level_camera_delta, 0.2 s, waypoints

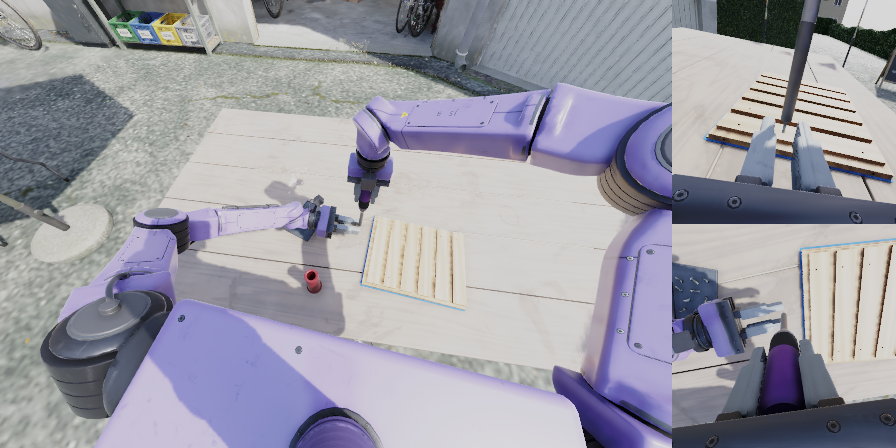R 76 468 357, 0 100 0, 99 0 -15, 31. L 65 632 358, 98 12 -14, -14 0 -99, 20. Base. Camera 1466, 0 86 50, 100 0 0

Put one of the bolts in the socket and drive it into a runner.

R501487500500500500490 L485498502500500502500 B500500500
